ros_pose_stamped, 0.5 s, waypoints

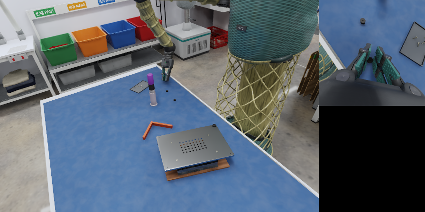R 418 -435 38, 49 30 -82, 53 -85 0, 16. Base. Camera 1188 669 831, -42 -67 -61, -80 59 -9
pose: {position: {x: 0.4180, y: -0.4348, z: 0.0375}, orientation: {x: -0.917, y: -0.262, z: -0.289, w: 0.082}}
gripper: {position: 0.0155}
base: {forward: 0.0000, left: 0.0000, turn_left: 0.000}

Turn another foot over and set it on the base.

pose: {position: {x: 0.4085, y: -0.4401, z: 0.0376}, orientation: {x: -0.848, y: -0.240, z: -0.455, w: 0.131}}
gripper: {position: 0.0000}
base: {forward: 0.0001, left: 0.0000, turn_left: 0.000}
